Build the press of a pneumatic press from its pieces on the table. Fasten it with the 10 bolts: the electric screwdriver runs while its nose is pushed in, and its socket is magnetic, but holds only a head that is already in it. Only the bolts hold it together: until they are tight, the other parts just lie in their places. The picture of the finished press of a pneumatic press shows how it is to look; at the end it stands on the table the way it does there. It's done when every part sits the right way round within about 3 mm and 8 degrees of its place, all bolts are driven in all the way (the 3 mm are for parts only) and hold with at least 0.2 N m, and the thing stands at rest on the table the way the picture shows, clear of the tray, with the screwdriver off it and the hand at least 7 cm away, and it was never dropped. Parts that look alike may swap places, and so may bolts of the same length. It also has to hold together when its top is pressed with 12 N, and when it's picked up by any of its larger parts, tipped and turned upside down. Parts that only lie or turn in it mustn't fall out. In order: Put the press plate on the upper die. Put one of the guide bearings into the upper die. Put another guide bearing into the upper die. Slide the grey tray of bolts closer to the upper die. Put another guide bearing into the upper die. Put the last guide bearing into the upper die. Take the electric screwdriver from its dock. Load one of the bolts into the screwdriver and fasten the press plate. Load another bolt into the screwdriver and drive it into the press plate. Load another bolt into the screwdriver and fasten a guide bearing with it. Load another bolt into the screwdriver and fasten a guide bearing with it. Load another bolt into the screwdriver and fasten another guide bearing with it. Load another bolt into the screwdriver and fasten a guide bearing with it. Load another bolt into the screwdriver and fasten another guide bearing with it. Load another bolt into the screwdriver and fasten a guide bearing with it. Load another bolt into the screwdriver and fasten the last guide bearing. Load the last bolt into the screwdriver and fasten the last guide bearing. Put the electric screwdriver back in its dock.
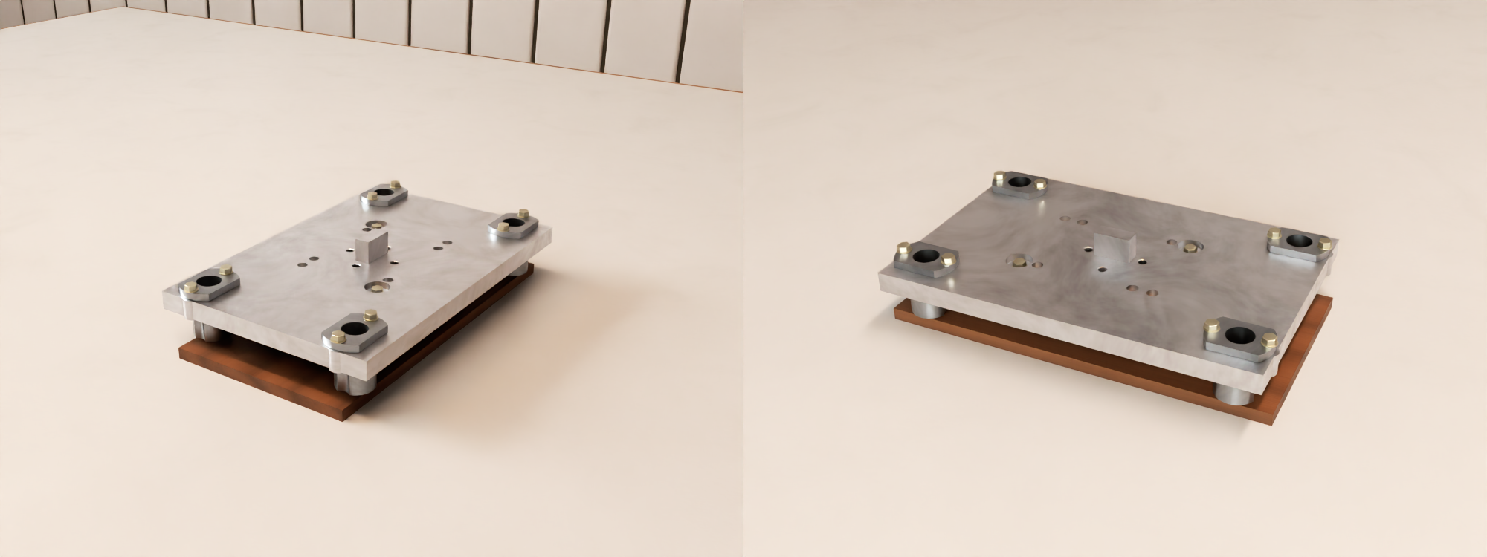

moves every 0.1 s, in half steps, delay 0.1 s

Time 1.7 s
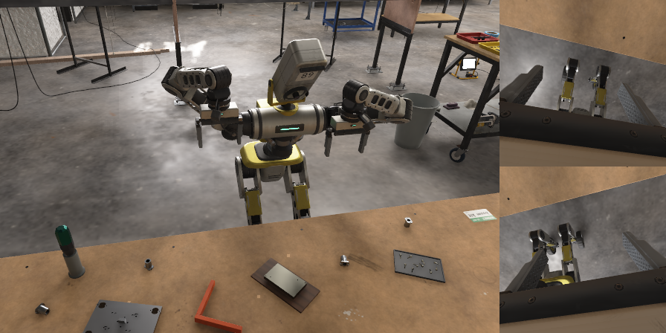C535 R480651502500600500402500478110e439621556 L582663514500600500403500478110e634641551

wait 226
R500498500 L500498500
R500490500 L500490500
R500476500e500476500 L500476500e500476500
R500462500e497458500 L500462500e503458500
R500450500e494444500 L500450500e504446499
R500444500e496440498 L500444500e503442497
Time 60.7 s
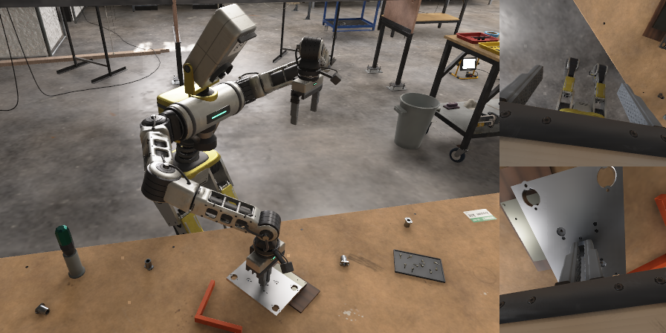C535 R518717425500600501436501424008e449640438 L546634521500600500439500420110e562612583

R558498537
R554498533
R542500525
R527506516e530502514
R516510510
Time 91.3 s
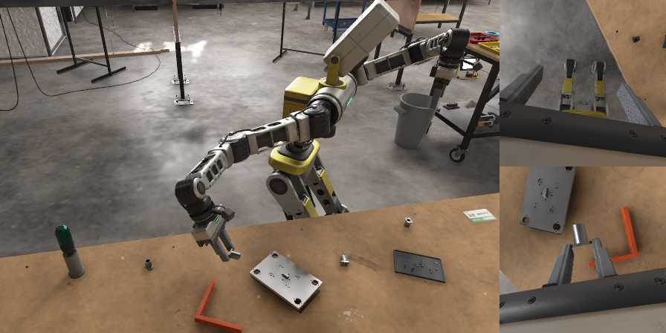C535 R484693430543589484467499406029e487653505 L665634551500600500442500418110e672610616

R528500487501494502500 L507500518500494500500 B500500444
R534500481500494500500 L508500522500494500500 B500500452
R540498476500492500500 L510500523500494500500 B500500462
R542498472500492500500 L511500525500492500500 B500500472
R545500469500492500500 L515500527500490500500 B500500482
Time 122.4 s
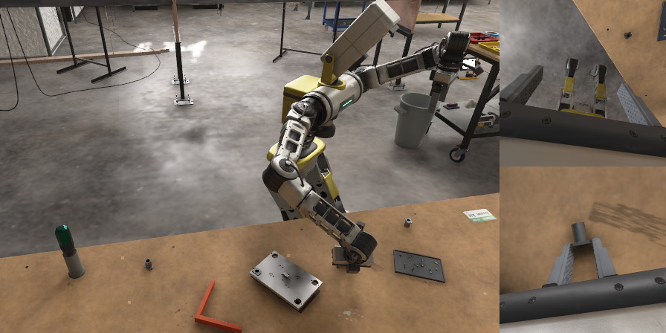C535 R581728452502589545600500495029e525651466 L663634547501600500439500421110e680611609

R480454483482508513500
R463452466469516522500
R450452454454522532500
R442454447445526534500
R439460444441526532500
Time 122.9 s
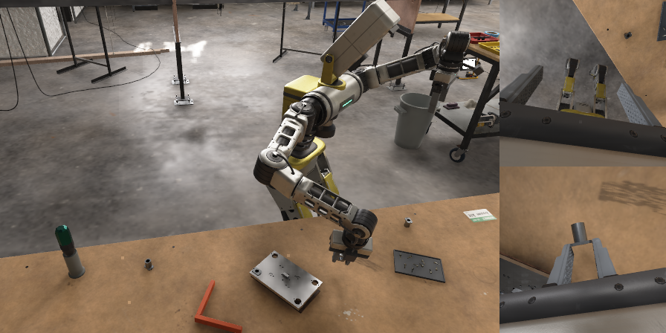C535 R572715444488598518597515479029e516646469 L663634547501600500439500421110e680611609

R438466443440526528500
R438472443437526525500
R438476443436526521500
R439482444433524517500
R441488443431522512500
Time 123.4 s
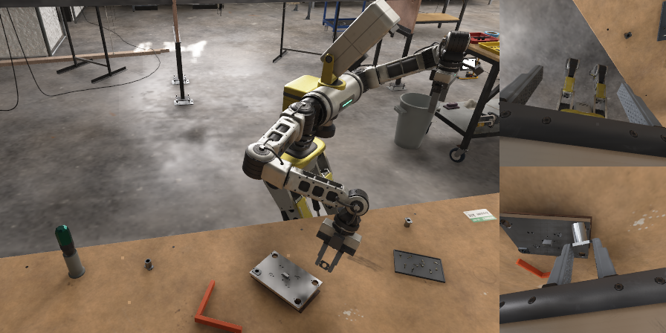C535 R557708430467590473585517450029e510645472 L663634547501600500439500421110e680611609

R440492446431518509500
R445496447433514505500
R451502452437512504500
R463508466452508502500
R477514480469504500500
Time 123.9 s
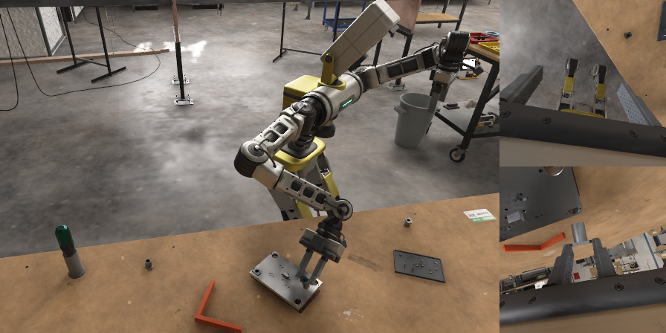C535 R541707415452555431574483435029e505646475 L663634547501600500439500421110e680611609

R488518489484502500500
R495520494493502501500
R499518498
R498516501
hold
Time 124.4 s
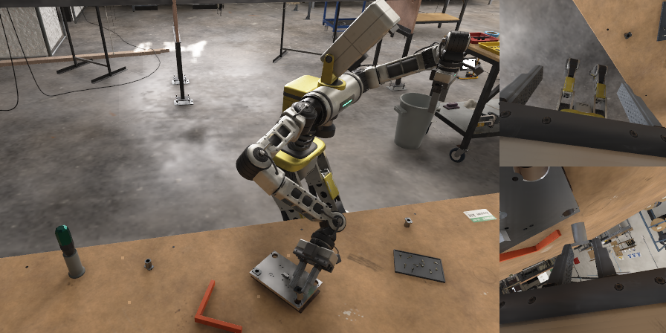C535 R538711413451546426573476436029e507648473 L663634547501600500439500421110e680611609

hold
hold
hold
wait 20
R499504498497494500500
R499508498497488500500
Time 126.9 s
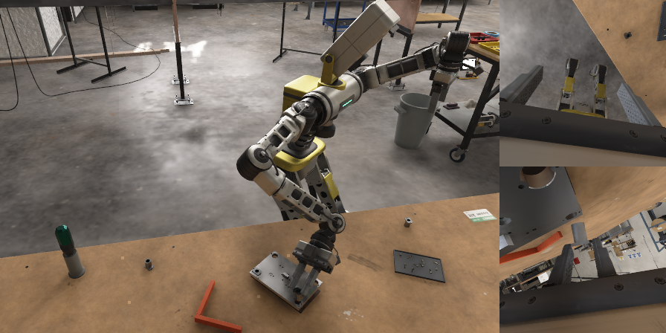C535 R538712413451546426573476436029e507648473 L663634547501600500439500421110e680611609

R497508500498490501500
R498508501
R500508500
R500508500
R500506500
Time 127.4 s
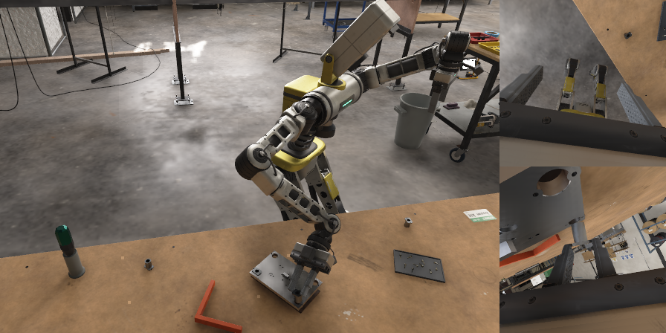C535 R538714413455545423577475441029e506648474 L663634547501600500439500421110e680611609

R500504500
R500504500
hold
R498502501
hold
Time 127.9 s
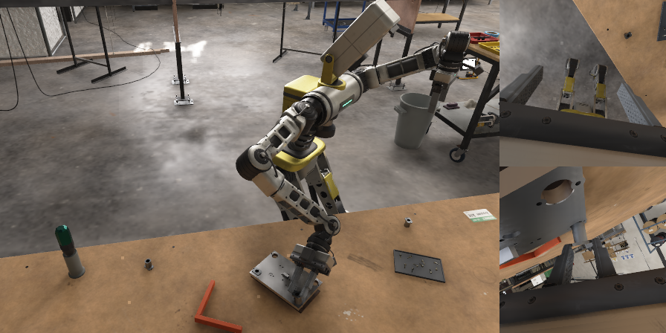C535 R538715413455545423577475441029e507648474 L663634547501600500439500421110e680611609

hold
R498502501501500502500
R498502501504500505500
R500500500506500508500
R502500499508500509500
R502502499509500511500
